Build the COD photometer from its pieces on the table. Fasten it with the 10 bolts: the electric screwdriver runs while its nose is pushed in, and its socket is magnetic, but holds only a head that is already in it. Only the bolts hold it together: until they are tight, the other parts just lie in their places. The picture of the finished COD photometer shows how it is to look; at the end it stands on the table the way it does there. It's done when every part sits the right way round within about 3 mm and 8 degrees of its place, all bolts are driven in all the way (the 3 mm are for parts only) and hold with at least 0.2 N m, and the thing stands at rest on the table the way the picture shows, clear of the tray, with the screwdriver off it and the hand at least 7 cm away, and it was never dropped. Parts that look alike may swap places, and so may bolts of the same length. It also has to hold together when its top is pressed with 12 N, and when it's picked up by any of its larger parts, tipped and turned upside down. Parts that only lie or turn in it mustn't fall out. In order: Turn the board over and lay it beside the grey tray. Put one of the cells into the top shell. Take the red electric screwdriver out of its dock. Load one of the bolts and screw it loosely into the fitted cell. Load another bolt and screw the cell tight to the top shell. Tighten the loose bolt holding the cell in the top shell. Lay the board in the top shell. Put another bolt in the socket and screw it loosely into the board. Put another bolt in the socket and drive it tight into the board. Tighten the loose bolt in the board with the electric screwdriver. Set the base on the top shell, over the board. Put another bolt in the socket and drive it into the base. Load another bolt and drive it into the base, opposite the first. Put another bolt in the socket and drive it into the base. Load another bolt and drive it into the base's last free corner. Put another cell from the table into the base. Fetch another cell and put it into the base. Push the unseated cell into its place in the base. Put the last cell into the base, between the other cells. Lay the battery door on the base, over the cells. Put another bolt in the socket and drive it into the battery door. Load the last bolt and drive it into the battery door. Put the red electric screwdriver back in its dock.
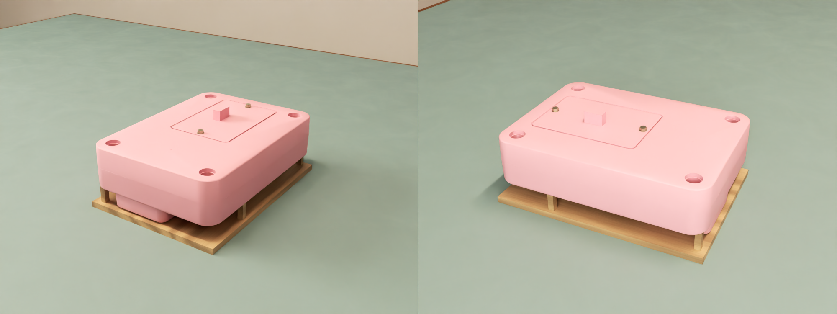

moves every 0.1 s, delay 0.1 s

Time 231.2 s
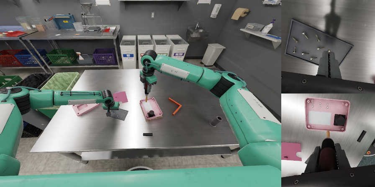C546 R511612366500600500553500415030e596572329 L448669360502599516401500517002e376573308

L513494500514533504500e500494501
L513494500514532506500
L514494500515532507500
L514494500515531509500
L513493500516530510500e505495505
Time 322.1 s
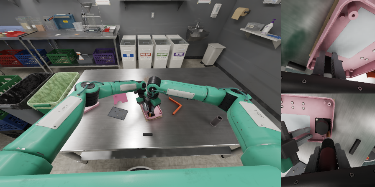C546 R518640349500600500553500415030e607586321 L513668364526587457585501553014e437583328

hold
hold
hold
R499503498
hold
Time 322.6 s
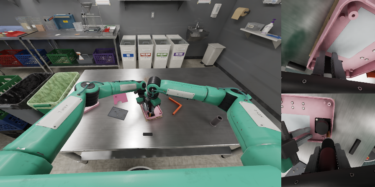C546 R518640349500600500553500415030e607586321 L513668364526587457585501553014e437583328

R499504498
hold
hold
R499503498
R499504498
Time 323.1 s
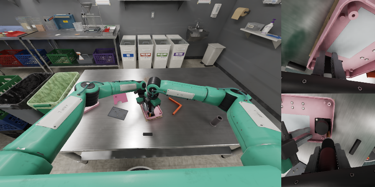C546 R518640349500600500553500415030e607587321 L513668364526587457585501553014e437583328

hold
R499504498
hold
R499504498
hold
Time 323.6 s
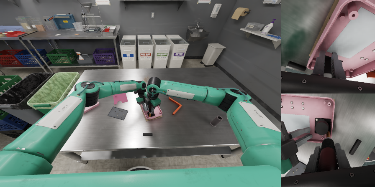C546 R518641349500600500553500415030e607587321 L513668364526587457585501553014e437583328

R499504498
hold
R499504498
hold
hold
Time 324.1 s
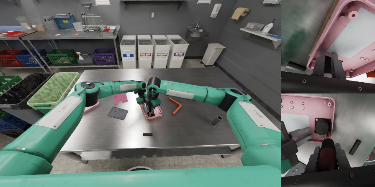C546 R518641349500600500553500415030e607587321 L513668364526587457585501553014e437583329

hold
R499505498
hold
R499504498
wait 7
R499505498
hold
hold
hold
Re495534489
hold
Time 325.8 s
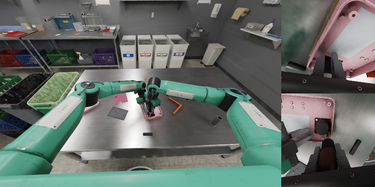C546 R518641349500600500553500415030e606591320 L513668364526587457585501553014e437583329

R499505498
R499504499 L499501499
R499503498 L499503499
R499502498 L500503500
R499501498 L500502499
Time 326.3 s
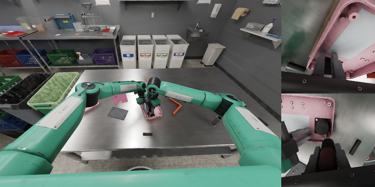C546 R518641349500600500553500415030e606595319 L513669364526587457585501553013e437584328

R499500499
R499499499
R499497499
R499494498
R499490498
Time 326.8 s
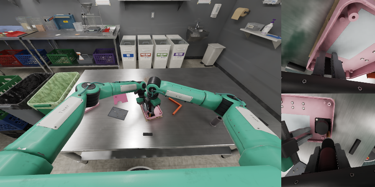C546 R518640349500600500553500415030e606594319 L513669364526587457585501553013e437584328

R499486498
hold
R499496500
hold
hold
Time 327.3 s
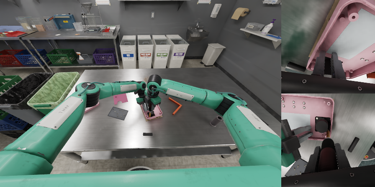C546 R518637349499600499553500415030e606593319 L513669364526587457585501553013e437584328

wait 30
R500494499 L499496500
R500485499 L499486501
R500476499 L499475502
R500472498 L499468502e495482504
R503474504 L496473507
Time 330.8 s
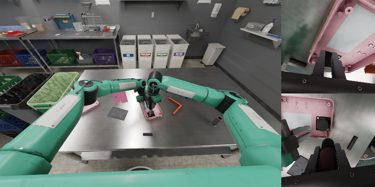C546 R518629348499600500553500415030e606590320 L513660365526587458585501553014e435578329

R508480514 L492485518500500499500
R513488525 L493502518
R517498530 L497519507
R515508525 L500525498e515516496
R508517514 L500524496
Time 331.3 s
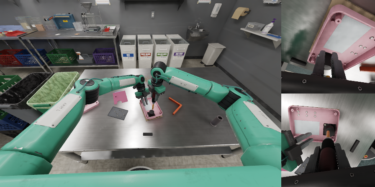C546 R525625360499600499553499415030e608586320 L511663370526586457585500553014e439581328

R501522503 L500517497
R499522498 L500509497
R499515498
hold
R499500499
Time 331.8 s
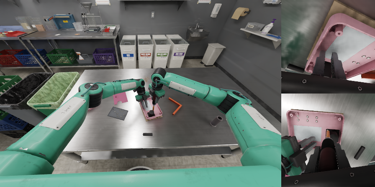C546 R526635361499600499553500415030e608590319 L511668370526587457585500553014e441584328

hold
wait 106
R499501499
R498508500
R498511500
hold
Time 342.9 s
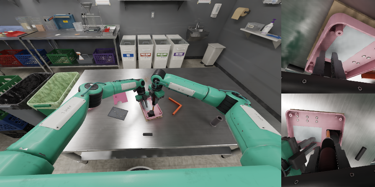C546 R525638361499600499553500415030e607592319 L511668370526587458585500553014e441584328

hold
R499498499
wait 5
R499499499
R499504499
R499508498
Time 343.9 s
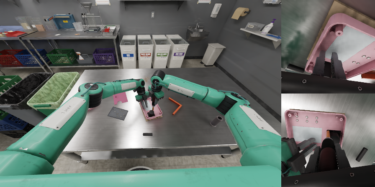C546 R525639362499600499553500415030e607592318 L511668370526587458585500553014e441584328

R500509498
R500509498
hold
R499507499
R499505500
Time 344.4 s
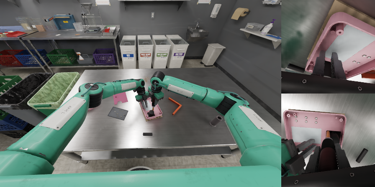C546 R525641362500600500553500415030e607593319 L511668370526587458585500553014e441584328

hold
R499504498
hold
hold
hold
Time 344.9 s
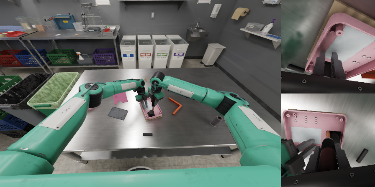C546 R525641362500600499553500415030e607593319 L511668370526587458585500553014e441584328

R499505499
hold
hold
hold
hold
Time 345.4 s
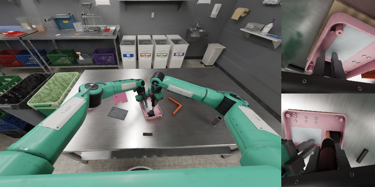C546 R525641362500600499553499415030e607593319 L511668370526587458585500553014e441584328

hold
hold
hold
R500505499
hold
